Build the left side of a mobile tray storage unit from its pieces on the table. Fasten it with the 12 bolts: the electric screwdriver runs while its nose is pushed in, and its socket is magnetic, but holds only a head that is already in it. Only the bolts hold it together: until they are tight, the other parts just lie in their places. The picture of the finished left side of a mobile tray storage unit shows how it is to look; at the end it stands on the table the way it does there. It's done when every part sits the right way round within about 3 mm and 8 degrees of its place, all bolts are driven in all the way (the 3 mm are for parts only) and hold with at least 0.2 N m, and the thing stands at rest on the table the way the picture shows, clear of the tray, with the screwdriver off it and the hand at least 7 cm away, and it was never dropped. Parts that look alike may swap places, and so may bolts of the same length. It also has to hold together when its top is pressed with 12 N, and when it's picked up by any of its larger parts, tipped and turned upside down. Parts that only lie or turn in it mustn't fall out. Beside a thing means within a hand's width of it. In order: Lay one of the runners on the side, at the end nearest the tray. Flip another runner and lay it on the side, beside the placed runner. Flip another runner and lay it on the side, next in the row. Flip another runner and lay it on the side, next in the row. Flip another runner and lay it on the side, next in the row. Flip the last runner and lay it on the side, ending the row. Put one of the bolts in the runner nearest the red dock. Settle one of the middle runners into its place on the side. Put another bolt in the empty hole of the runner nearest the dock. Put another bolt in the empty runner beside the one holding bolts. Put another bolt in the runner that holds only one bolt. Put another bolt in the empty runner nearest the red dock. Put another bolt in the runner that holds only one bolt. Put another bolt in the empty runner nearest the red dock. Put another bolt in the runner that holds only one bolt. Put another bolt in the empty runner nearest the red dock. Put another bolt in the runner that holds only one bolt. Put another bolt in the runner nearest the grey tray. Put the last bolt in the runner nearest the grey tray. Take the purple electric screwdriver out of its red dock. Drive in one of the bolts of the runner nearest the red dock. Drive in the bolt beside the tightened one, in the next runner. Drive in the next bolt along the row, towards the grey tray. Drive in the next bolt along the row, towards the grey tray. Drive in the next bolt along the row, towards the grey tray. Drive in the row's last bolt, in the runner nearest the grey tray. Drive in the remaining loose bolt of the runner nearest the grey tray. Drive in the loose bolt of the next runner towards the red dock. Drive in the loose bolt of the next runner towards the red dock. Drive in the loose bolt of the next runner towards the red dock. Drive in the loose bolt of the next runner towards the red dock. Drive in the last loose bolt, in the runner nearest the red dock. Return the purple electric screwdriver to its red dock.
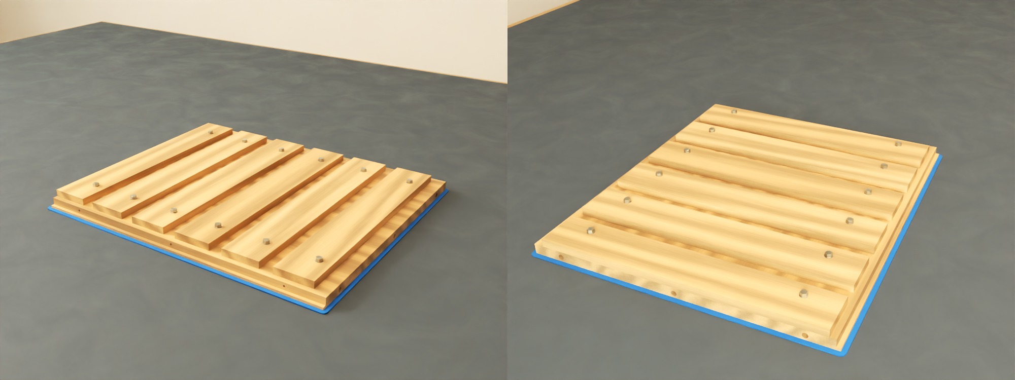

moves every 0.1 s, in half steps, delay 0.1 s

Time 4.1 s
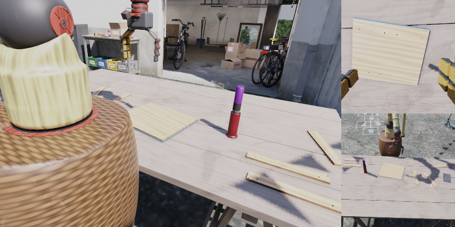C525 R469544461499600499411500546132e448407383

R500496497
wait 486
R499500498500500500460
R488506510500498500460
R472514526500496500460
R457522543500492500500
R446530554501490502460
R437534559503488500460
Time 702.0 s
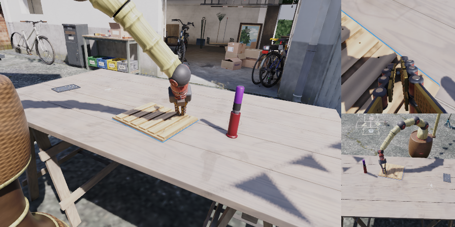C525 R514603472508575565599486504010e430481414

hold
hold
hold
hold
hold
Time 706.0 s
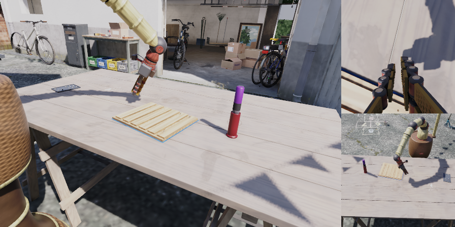C525 R452594510455588516515490598010e413469451

R409494543500438490500
R409494546500438490500
R404496547501440492500
R403496549501440492500
R404498550502440490500
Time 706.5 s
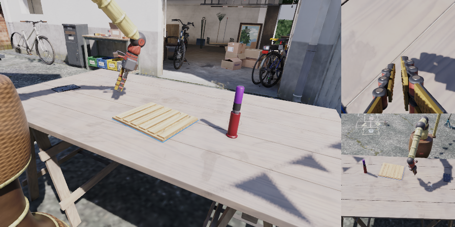C525 R430594521460591494464491593010e398465467

R407500553504440492500
R408498552505440493500
R408498549506440492500
R410498545508438494500
R412498541508438494500
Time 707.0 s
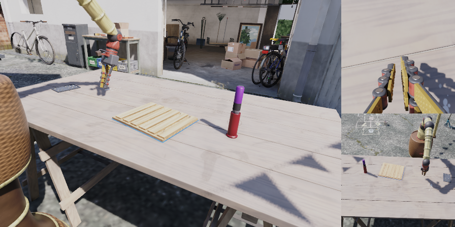C525 R403594536478595478416493555010e378461480

R411500539509440495500
R408498542509440495500
R409498543510438497500
R410498542512438498500
R410498542510438500500
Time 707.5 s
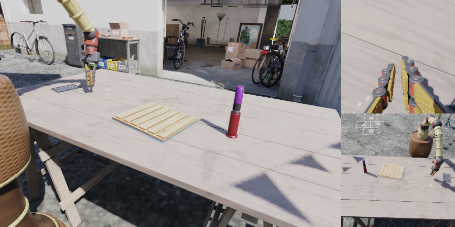C525 R379595547496597478400496500010e358458486

R409496543510438500500
R409496546511438501500
R410496545511438504500
R411498547511438504500
R411500547511438507500
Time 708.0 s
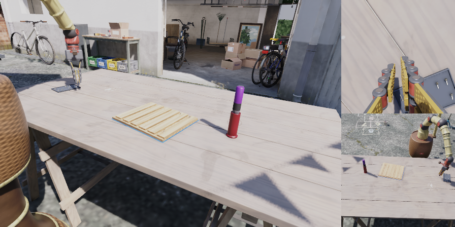C525 R355595560506599487417498445010e341456490

R413506545509444505500
R419514546508454506500
R428526538504472505500
R443532531503490503500
R464536516
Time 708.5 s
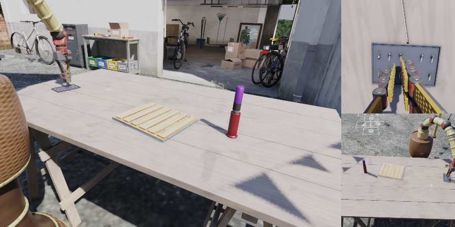C525 R335599571506600495444499417010e329461494

R487530506
R499516498
hold
hold
hold
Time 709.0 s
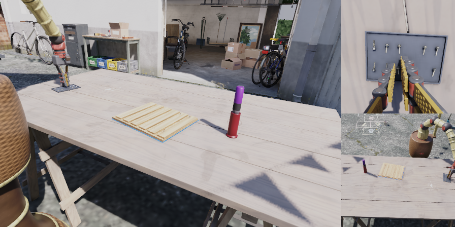C525 R330606574505600496445499417010e327467496

hold
hold
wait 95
R502498496
R505500496
R506502495
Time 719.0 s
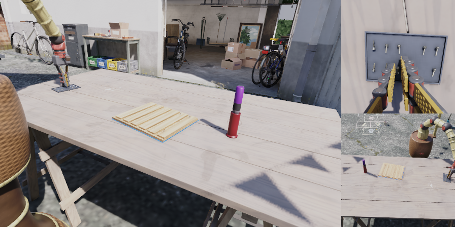C525 R330606574505600496445499417010e327467496

R503502495
R502500496
R500500497
R500500497
R500502497
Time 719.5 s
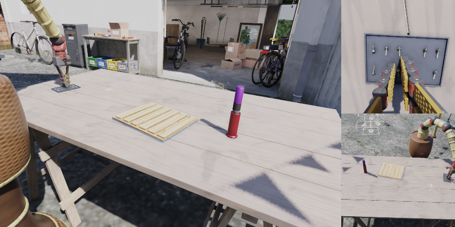C525 R331607573505600496445499417010e327468497

R502502499
hold
R500498497
hold
hold
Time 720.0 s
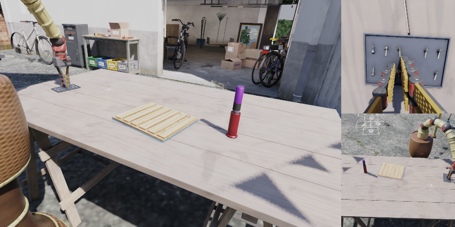C525 R331608574505600496445499417010e327469497

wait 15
R500496497500500500497
hold
hold
hold
hold
hold
hold
R503490497
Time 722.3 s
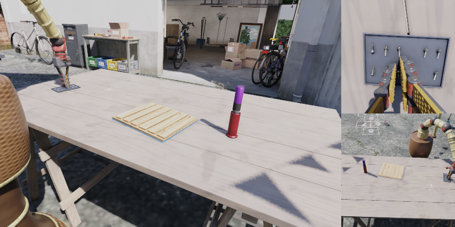C525 R331608573505600496445499417007e327469497

R502480496
R497474500495500491500
R490476503486502480500
R480484511480504470500
R475492513475506463500
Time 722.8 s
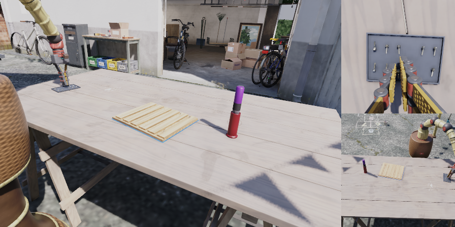C525 R330604574514598489444499417007e324469498

R472496513474506462500
R473496512475506463500
R482502507482504471500
R493510501489502483500
R500508497495502491500
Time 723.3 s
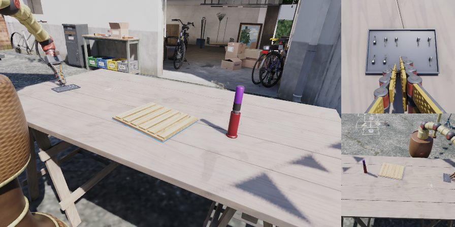C525 R323605578540586469440499420007e311493506

R502500496
hold
hold
hold
hold
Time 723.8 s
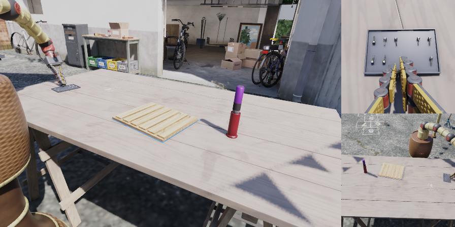C525 R323606578542585468439500420007e309499507

hold
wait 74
R500498497
R499502498
R499504498
R499502498
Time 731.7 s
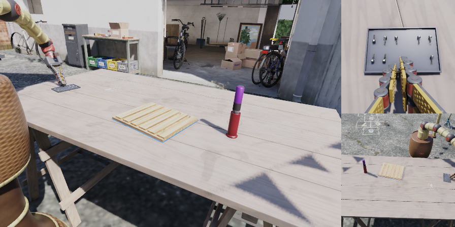C525 R323607579542585468439499420007e309500507

R500498497
R500498497
hold
hold
hold
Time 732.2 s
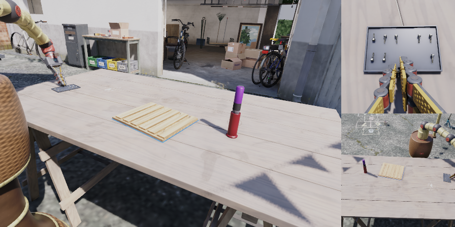C525 R323607579542585468439499420007e309501507

hold
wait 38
R500500497501500502505
hold
hold
hold
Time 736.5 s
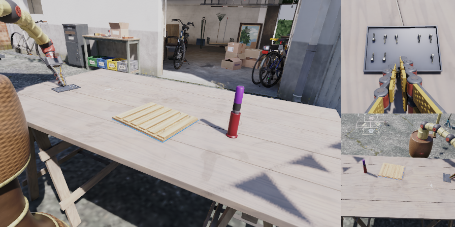C525 R323607579541585467440499420007e309502507

hold
hold
R499498493
R501492494
R502486496501500502500
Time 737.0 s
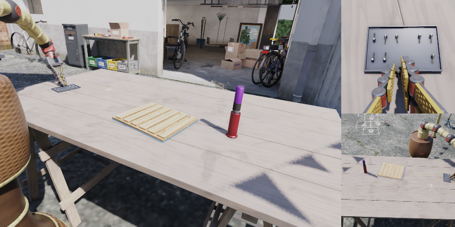C525 R323607579541585468440499420012e309501507

R503484497511500514500
R506488495522498526500
R508490491529498538500
R508494488531496544500
R508494491534496547500
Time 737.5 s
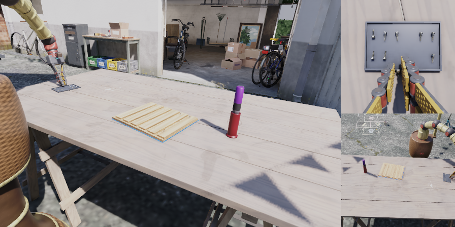C525 R323606578527594479441500419012e315483503

R506498492534496547500e565432475
R506498495529498541500
R506496498521498532500
R503502495512498518500
R503496497
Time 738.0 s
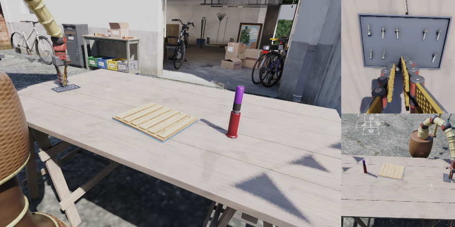C525 R325606577490599507443500418012e329465496

hold
hold
hold
hold
R500496497
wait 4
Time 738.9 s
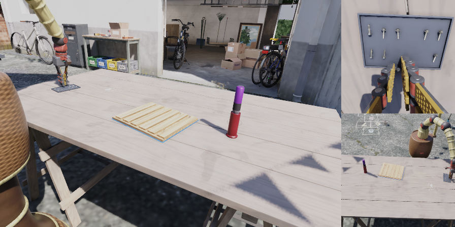C525 R325606577488599508444500417012e331464495

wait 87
R502498499
R502500499
R502500499
R502500499
R502500499
R500500497
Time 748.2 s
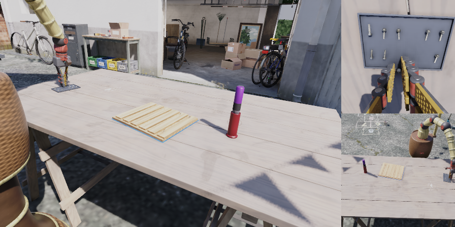C525 R325607577488599508444500417012e331465495

R500500497
R499502496
hold
hold
R500500497
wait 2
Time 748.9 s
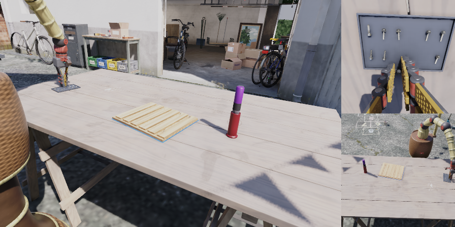C525 R325608577488599508444500417012e331466495

hold
hold
hold
hold
hold
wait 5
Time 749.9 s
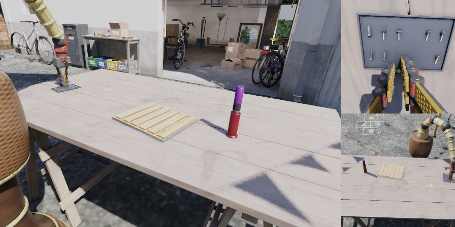C525 R325608577488599508444500417012e331466496

hold
hold
hold
R500500497498500501497
hold
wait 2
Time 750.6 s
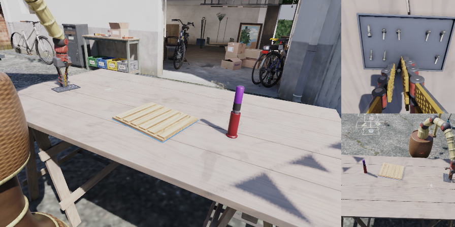C525 R325608577488599508443499418012e331466496

R499500496500500500489
hold
hold
hold
hold
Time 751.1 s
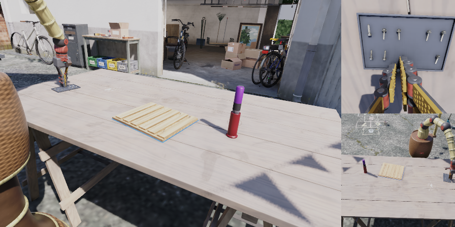C525 R325608577488599508443500418006e331466496

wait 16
R502490496
R502476496
R511460491
R522448482
R539442468500502500500
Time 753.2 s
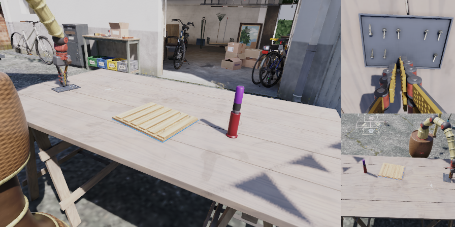C525 R325605577488599508443499418006e331463494

R557438456499504498500
R572446443496510495500
R579462433492516494500
R580480427490522490500
R576492425488524489500
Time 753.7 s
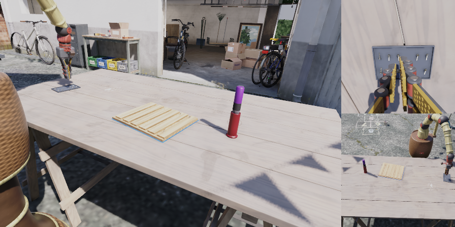C525 R341591565491599507438500422006e338448485

R576498425488524489500
R577500424488524489500
R579500423488524489500
R580500421487526490500
R579500423487526490500
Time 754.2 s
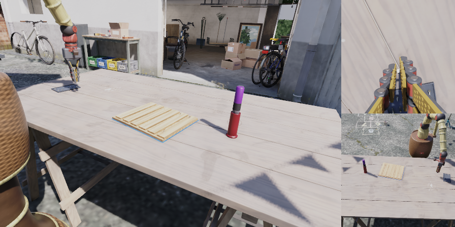C525 R361591545500600499422499437006e346442478

R577498427487524490500
R577498427485524491500
R579496425485526491500
R582498423486526493500
R586496425486524493500
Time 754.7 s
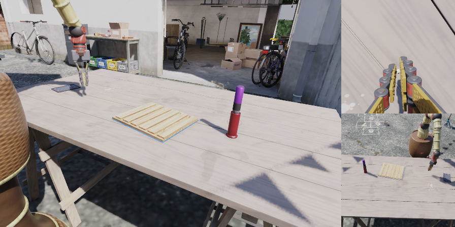C525 R382591526505599486410499457006e355440473

R584498426485524494500
R580500427485524494500
R578502428485524494500
R580500430483526495500
R582500430485526497500
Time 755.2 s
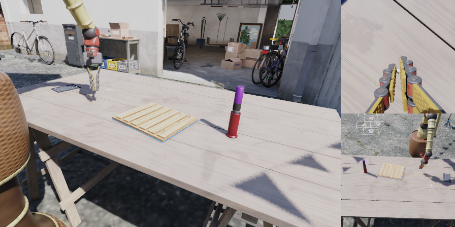C525 R403591507504596473402498478006e367441468

R585498430485524497500
R587496429485524497500
R585494428485524497500
R584496429486524499500
R584498432484524500500
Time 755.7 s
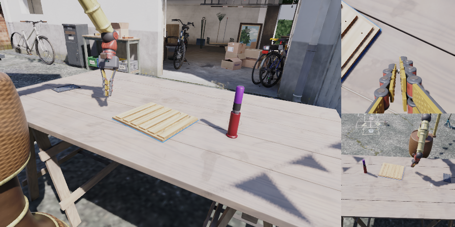C525 R423591491499592462400498499006e383446464

R582498430484524500500
R583498427484524500500
R581496426486524501500
R579496425486524501500
R577498427486524501500
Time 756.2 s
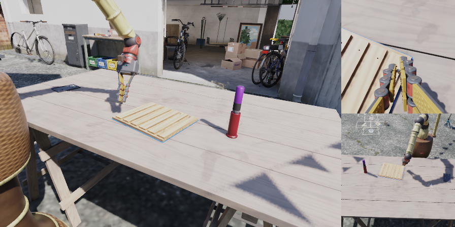C525 R445590472487587451402498521006e399456457

R577500430486522501500
R572502433487520503500
R566506441491516502500
R555514450494510502500
R542522460
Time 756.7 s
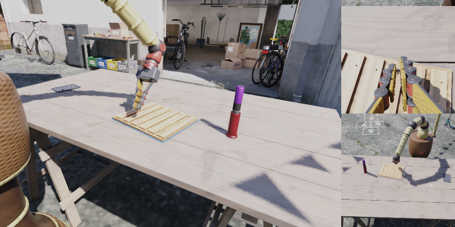C525 R466591454473580446409498542006e415469448

R532524466
R524522473499500498500
R516514482
R506504492
hold
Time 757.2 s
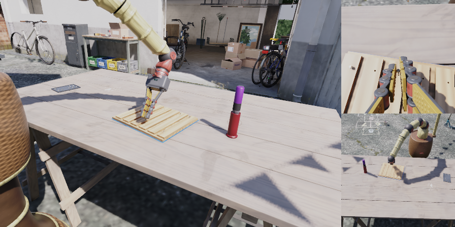C525 R476598444470578445411498545006e421479444

hold
hold
hold
hold
hold
hold
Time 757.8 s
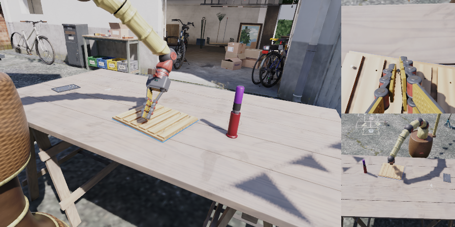C525 R477598444471578445411498545006e421479444

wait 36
R503498495
R514498486
R525500477499500498500
R534502469
R534504469
R526506478
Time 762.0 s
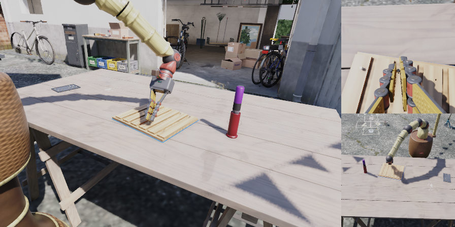C525 R481598441471578445411498545006e424482442

R515506487
R506504495
R499502498
hold
hold
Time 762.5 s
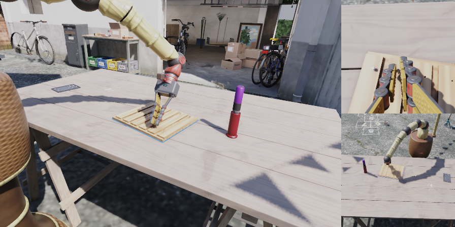C525 R486601437471578445411499545006e426487440

hold
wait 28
R497496497
R496496495
hold
R496498495
